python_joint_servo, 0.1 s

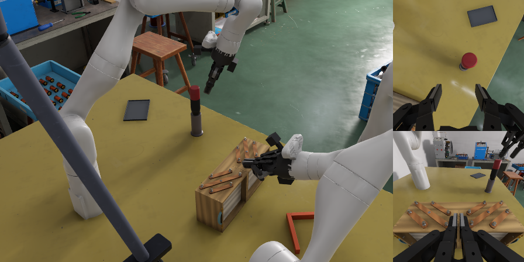R joints -11 47 -19 121 -74 57 -18, 389 -33 164, -13 92 -38, 99 14 0, 4. L joints 13 41 -5 63 18 92 42, 561 270 238, -19 32 -93, 88 48 -1, 63. Camera -348 -544 945, 57 56 -60, 68 -73 -4
right.servo_j([-0.198, 0.814, -0.324, 2.119, -1.289, 1.000, -0.309])
right.gripper.move(0.004)
left.servo_j([0.233, 0.718, -0.083, 1.106, 0.306, 1.606, 0.736])
left.gripper.move(0.063)

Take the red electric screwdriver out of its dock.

right.gripper.move(0.007)
left.servo_j([0.243, 0.790, -0.042, 1.020, 0.369, 1.698, 0.754])
